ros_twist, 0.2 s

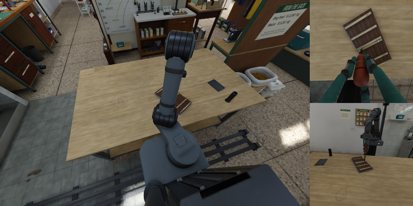R 485 -131 174, 1 0 -100, 65 -76 0, 33. Base. Camera 7 149 787, 54 -16 -83, -29 -96 0

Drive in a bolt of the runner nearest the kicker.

twist: {linear: {x: 0.000, y: 0.000, z: 0.000}, angular: {x: 0.00, y: 0.00, z: 0.00}}
gripper: {position: 0.000}
cmd_vel: {linear: {x: 0.000, y: 0.000}, angular: {z: 0.00}}
